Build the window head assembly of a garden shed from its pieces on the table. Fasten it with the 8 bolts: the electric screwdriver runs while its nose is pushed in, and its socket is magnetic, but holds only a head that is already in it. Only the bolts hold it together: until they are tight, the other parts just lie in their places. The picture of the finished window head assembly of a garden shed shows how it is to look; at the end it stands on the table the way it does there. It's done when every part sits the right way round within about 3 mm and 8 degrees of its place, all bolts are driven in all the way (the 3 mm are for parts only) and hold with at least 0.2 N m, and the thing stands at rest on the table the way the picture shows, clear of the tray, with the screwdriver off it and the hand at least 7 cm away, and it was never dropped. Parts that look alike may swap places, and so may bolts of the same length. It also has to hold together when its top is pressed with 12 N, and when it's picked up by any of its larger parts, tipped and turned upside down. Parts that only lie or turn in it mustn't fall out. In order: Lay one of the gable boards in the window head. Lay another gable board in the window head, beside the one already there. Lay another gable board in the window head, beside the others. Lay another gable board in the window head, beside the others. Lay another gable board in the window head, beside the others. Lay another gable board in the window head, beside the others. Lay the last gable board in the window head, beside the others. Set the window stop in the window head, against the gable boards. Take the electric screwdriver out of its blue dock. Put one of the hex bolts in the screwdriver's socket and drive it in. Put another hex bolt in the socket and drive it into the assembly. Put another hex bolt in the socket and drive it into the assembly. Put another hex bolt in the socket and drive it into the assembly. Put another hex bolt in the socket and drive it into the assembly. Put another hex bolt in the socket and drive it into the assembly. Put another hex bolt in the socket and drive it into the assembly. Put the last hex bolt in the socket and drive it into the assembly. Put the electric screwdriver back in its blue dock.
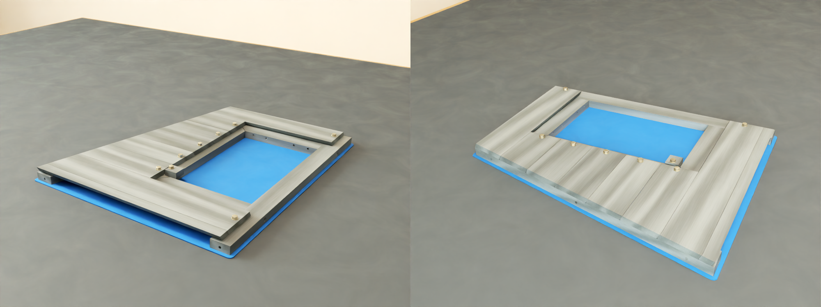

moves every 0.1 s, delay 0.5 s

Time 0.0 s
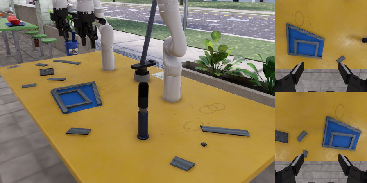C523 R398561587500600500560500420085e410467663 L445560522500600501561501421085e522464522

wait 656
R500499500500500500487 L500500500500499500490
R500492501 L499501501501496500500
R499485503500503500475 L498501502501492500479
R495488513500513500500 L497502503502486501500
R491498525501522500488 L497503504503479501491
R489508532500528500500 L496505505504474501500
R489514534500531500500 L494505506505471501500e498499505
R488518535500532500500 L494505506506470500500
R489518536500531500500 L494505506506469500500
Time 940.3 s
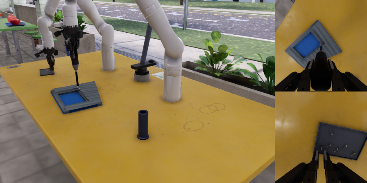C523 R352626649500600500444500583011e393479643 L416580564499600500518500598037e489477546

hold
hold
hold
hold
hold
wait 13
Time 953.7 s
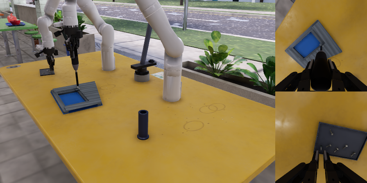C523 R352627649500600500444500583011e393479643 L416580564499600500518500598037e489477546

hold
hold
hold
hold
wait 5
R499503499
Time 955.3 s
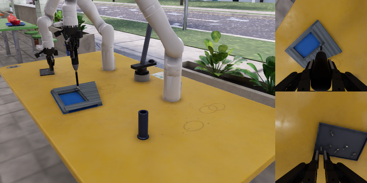C523 R352628648500600500444500583011e392480643 L416580564499600500518500598037e489477546

R500503500 L499500500
R500503500
R500503501 L500501500
R500502500 L500500500
R500501500500500500496e499502498 L500500500
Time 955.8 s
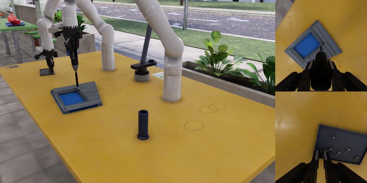C523 R351630648499600500444499583011e390482643 L416581564500600500518500598037e488477546

L500500500
R500501500 L500501500
R500501500500500500504
L500500500
R500501500
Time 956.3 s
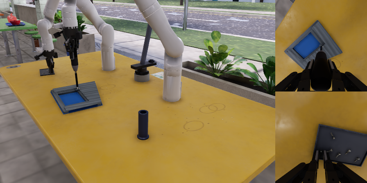C523 R351631648499600500444499583011e389482642 L415582564499600500518500598037e488477546

R499501500 L500500500
R499501499
R498501499
R498501498
R498501498
R498502498
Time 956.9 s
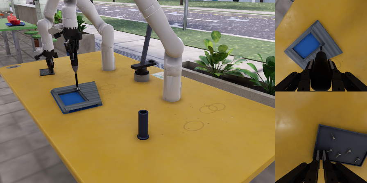C523 R351631648499600500444499583006e389482642 L415582564499600500518500598037e488477546

hold
R499502499
hold
R500502499
R500502499500500500514 L500499500
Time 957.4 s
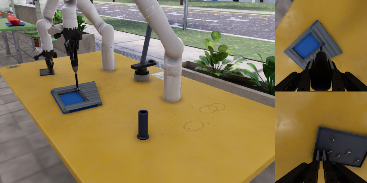C523 R350631647499600500444499583007e389483642 L415583564500600500518500598037e488478546

R500502499500500500504
hold
hold
hold
R501499499
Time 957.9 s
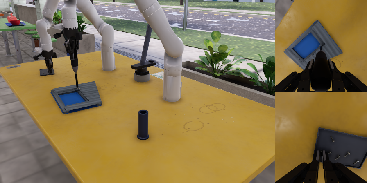C523 R349631647499600500444499583007e389483642 L415583564499600500518500598037e488478546

R501495499
R502492500
R503492502
R504495502
hold
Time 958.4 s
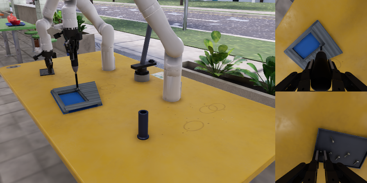C523 R349631647499600500444499583010e389483641 L415583564499600500518500598037e488478546

hold
hold
hold
hold
hold
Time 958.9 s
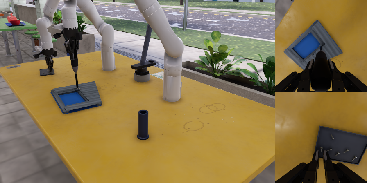C523 R350628647499600500444499583011e392481642 L415583564500600500518500598037e488478546

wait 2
L500500500
hold
L501501499
L502500498
L502500497
hold
L500500500
hold
L499501500
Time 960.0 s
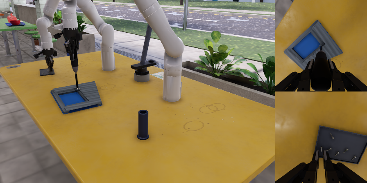C523 R351628647499600500444499583011e392481642 L416584564500600500518500598037e488478546

hold
hold
L501499499499500500500
L501499500
hold
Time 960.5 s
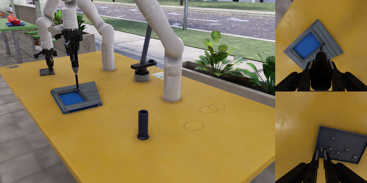C523 R351628647499600500444499583011e392481642 L416584563500600500518500598037e488477546

L500499501
L500499501
hold
L499499501
L499499500
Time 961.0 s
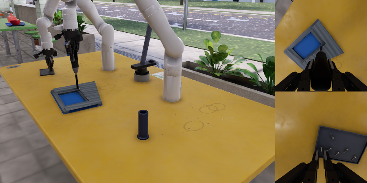C523 R351628647499600500444499583011e392481642 L416584563499600500518500598037e488477546

L500499499
L501499499
hold
hold
hold
